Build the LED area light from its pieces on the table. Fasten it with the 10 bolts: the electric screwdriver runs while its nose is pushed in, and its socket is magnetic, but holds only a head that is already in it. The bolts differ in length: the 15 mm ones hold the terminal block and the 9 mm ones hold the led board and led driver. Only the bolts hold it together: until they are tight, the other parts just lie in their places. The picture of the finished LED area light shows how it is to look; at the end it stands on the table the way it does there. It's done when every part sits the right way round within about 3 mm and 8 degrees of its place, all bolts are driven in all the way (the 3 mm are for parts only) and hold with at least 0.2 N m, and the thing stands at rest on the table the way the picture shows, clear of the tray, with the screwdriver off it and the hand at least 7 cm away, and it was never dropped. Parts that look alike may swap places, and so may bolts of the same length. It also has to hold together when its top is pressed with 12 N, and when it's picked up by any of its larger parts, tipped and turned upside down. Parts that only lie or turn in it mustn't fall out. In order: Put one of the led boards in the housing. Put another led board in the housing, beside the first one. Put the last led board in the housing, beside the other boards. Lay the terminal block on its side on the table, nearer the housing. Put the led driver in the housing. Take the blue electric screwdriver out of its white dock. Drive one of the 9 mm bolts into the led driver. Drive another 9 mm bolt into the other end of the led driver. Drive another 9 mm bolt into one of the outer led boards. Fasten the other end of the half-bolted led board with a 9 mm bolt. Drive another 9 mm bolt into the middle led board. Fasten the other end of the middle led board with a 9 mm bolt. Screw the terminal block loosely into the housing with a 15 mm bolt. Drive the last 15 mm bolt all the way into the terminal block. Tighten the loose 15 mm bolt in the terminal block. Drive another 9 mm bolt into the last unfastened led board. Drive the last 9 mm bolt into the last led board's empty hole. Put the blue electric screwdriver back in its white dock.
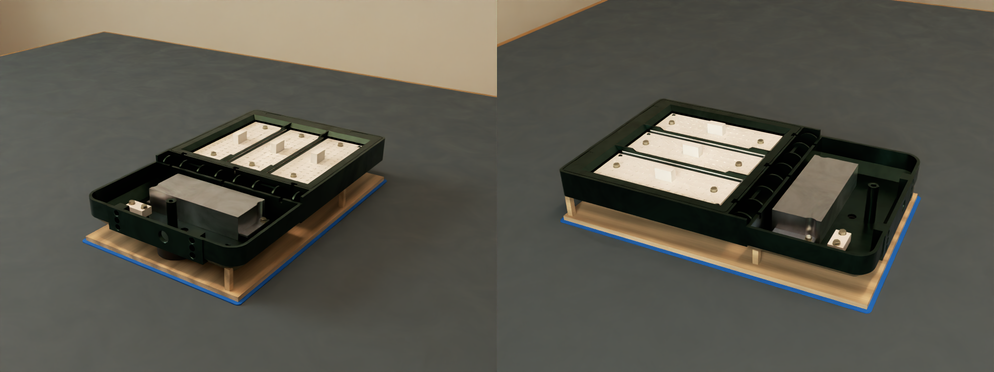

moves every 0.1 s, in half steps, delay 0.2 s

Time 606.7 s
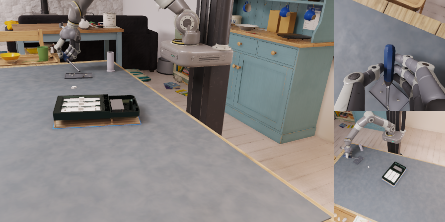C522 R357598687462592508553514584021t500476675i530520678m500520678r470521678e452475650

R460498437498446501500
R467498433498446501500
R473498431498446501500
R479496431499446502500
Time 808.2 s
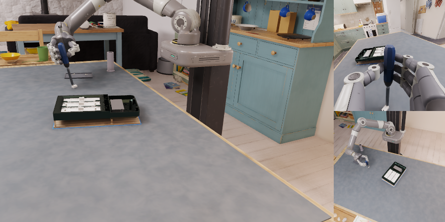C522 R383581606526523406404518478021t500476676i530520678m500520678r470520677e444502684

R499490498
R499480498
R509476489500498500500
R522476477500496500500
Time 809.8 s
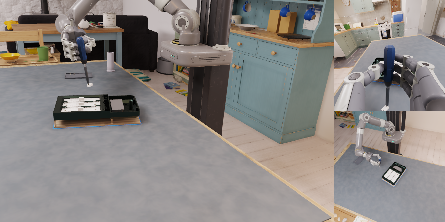C522 R415567570548523416413518455021t500476676i530520678m500520678r470520677e448484667

R559478438500486500500
R556476437500486500500
R557476439502488499500
R557478441500488500500
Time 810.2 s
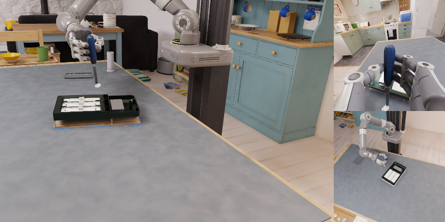C522 R429563556557523421418518446021t500476676i530520678m500520678r470520677e449481660

R555482441500488500500
R555490439500488500500
R557494439500488500500
R559498438500488500500
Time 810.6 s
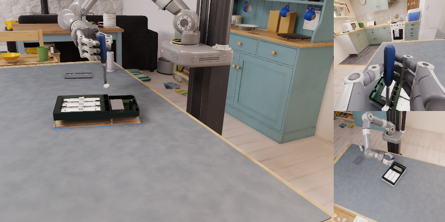C522 R441559543564523427423518439021t500476676i530520678m500520678r470520677e450478651

R557500439500488500500
R557504439500488500500
R557506439500488500500
R555510441500488500500
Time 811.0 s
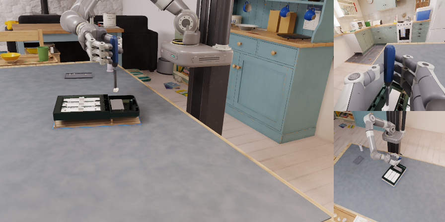C522 R455560529571523434430519431021t500476676i530520678m500520678r470520677e448480641

R551514447500490500500
R544516453500492500500
R532516467500494500500
R521518479500496500500
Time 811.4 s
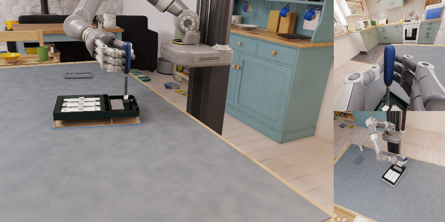C522 R466563517577523440436519425021t500476676i530520678m500520678r470520677e447484631

R510520491
R503518497
R500514500
R502512499
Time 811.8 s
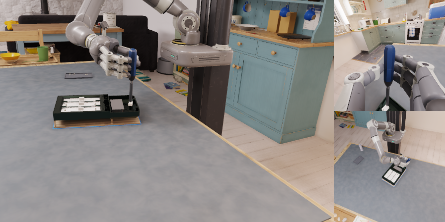C522 R469567514578523442438519424021t500476676i530520678m500520678r470520677e445488627

R500508500
hold
hold
hold
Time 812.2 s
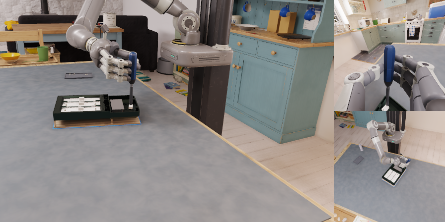C522 R469569514578523441437519424021t500476676i530520678m500520678r470520677e444489627

hold
hold
hold
hold
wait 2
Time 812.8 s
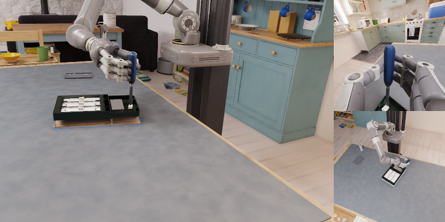C522 R469569514578523441437519424021t500476676i530520678m500520678r470520677e444489627

hold
hold
hold
hold
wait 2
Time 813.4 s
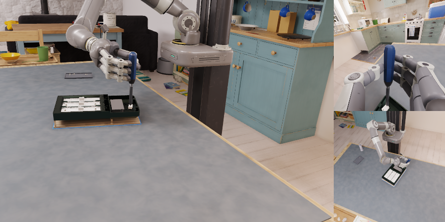C522 R469569514578523441437519424021t500476676i530520678m500520678r470520677e444489627

hold
hold
hold
hold
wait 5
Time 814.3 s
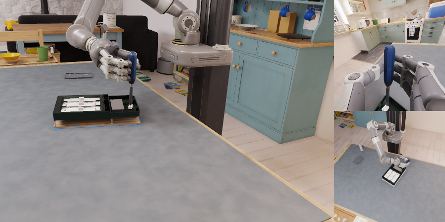C522 R469569514578523441437519424021t500476676i530520678m500520678r470520677e444489627

hold
hold
hold
hold
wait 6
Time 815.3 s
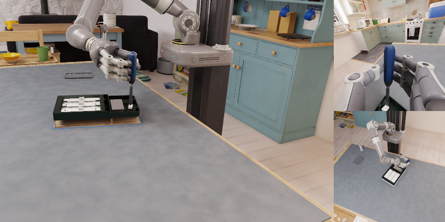C522 R469569514578523441437519424021t500476676i530520678m500520678r470520677e444489627

hold
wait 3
R502498499500498500500
R503500497500490500500
R503502497500486500500
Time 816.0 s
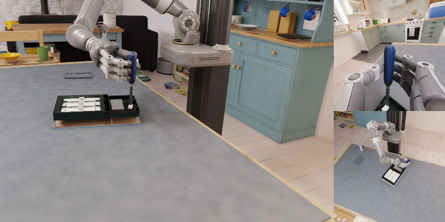C522 R469569514578523442437519424021t500476676i530520678m500520678r470520677e444489627

R503502495500484500500
R503502497500484500500
R503502497500484500500
R503504497500484500500
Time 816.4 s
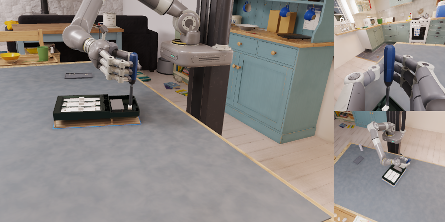C522 R470570513584523450446519418021t500476676i530520678m500520678r470520677e443493622

R503508497500488500500
R503510497500492500500
R500514500
R500516500
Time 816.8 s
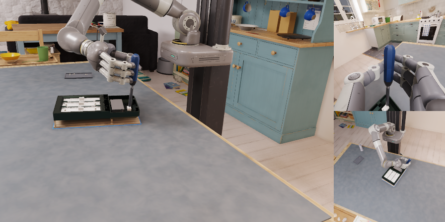C522 R471571512588523459455519413021t500476676i530520678m500520678r470520677e442498617

R501518502
R499514504498500499500t500521491
R497506509493500498500
R492500515491500497500
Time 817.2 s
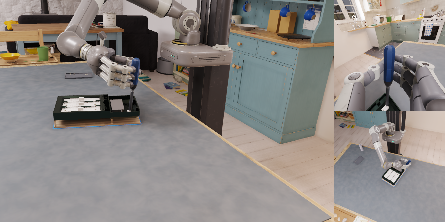C522 R471575512589523460456518412021t500476676i530520678m500520678r470520677e441501617

R489496520488500493500i500490497
R488496522485500492500
R490494522485500492500
R490496522486500494500
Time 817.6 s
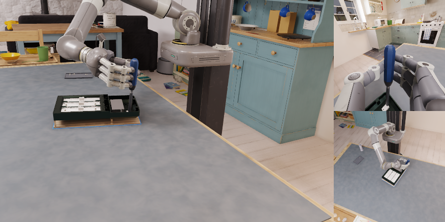C522 R469575516589516458456513411021t500476675i530520678m500520678r470521677e438505622

R488496522486500494500
R490496522485500492500
R491498519487500491500t500520492
R493500517490500495500
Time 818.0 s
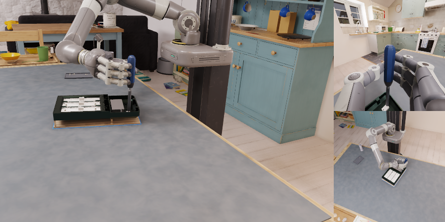C522 R467574520590507457456505410021t500476675i530520678m500520678r470521677e434510627

R495500510495500497500
hold
hold
hold
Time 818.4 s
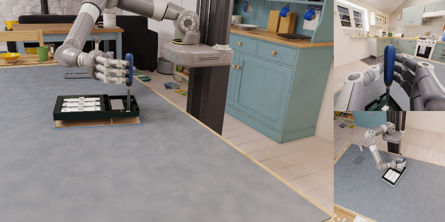C522 R465574523590501456456501410021t500476675i530520678m500520678r470521677e433513630

hold
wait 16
Ri500489496
hold
hold
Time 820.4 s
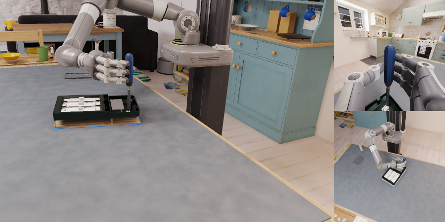C522 R465574523590501456456501410021t500476675i530520678m500520678r470521677e433513630

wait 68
Rt500519493
hold
hold
hold
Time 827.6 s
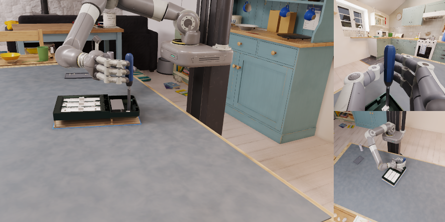C522 R465574523590501456456501410021t500476676i530520678m500520678r470521677e433513630

hold
R502500499
R504500499
hold
hold
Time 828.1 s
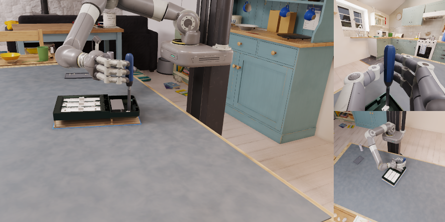C522 R466574523590501456456501410021t500476676i530520678m500520678r470521677e433513629

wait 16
R500500500
R501504502
R499506502
R498504501
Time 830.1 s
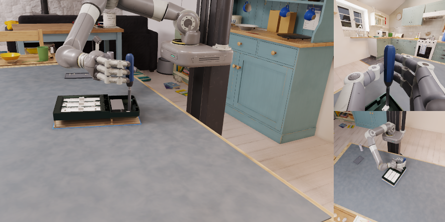C522 R466575523590501456456501410021t500476676i530520678m500520678r470521677e433513629

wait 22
Rr500490497
hold
hold
hold
hold
hold
hold
hold
hold
hold
hold
hold
hold
hold
hold
hold
hold
hold
hold
hold
hold
R500498500
R501496502498500501500
hold
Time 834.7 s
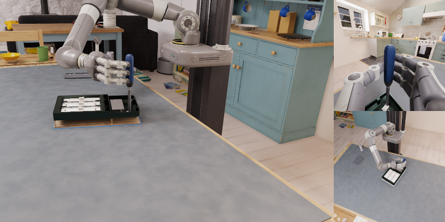C522 R466575523590501456456501410021t500476676i530520678m500520678r470520678e433513629

R500496500
hold
hold
hold
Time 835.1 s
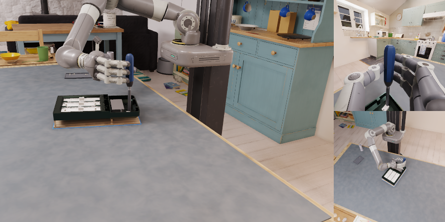C522 R466575523590501456456500410021t500476676i530520678m500520678r470520678e433513630

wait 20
R499500502
hold
hold
R500498500
hold
hold
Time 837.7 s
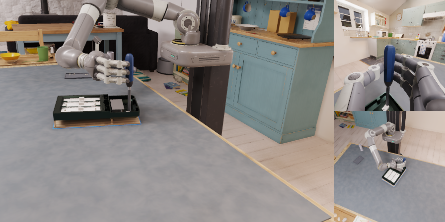C522 R466575523590501456456500410021t500476676i530520678m500520678r470520678e433513630

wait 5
Rr500490496
hold
hold
hold
hold
Rr500490497
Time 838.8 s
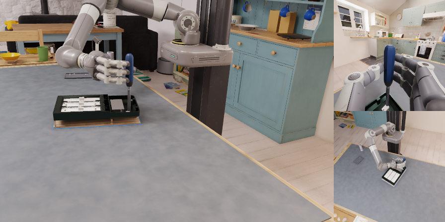C522 R466575523590501456456500410021t500476676i530520678m500520678r470520677e433513630

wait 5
R501502502
R501504502
hold
R498500501
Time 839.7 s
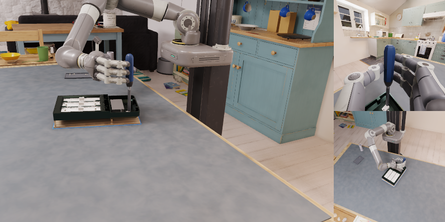C522 R466575523590501456456500410021t500476676i530520678m500520678r470520677e433513630

hold
hold
hold
hold
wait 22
